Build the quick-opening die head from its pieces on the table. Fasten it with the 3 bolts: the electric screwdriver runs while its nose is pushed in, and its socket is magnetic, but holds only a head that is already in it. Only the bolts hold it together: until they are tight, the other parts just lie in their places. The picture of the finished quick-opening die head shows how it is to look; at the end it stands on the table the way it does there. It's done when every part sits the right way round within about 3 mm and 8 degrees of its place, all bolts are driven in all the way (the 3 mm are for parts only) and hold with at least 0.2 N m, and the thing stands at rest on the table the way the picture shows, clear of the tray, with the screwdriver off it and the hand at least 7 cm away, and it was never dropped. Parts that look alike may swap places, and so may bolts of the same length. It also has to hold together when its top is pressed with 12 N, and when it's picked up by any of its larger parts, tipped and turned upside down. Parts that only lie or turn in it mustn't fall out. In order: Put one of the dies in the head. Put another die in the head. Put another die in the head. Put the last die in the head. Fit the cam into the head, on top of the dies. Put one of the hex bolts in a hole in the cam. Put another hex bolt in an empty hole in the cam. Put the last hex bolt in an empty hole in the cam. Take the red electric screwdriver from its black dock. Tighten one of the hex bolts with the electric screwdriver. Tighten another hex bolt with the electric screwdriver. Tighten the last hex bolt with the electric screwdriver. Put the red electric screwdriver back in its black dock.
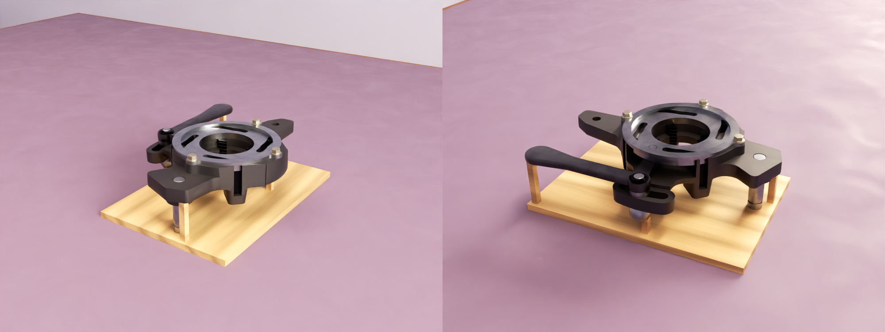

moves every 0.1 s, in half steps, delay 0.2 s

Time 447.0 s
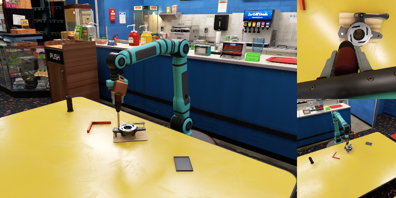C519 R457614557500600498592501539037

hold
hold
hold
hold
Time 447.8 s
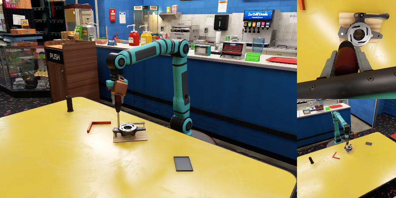C519 R457614557500600498592501539037

hold
hold
hold
hold
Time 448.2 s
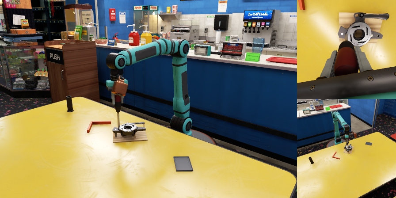C519 R457614557500600498592501539037

hold
hold
hold
hold
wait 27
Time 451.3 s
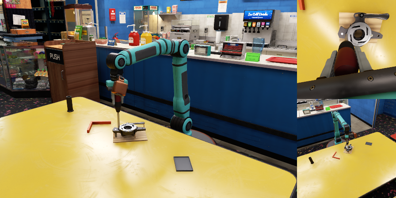C519 R457614557500600498592501539037

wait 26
R502510501
R502498501
R499480502
R491454511
R478434526
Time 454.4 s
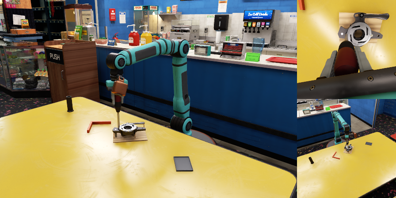C519 R457614556500600498592501539037

R454432553
R430446575
R410466592
R400476601
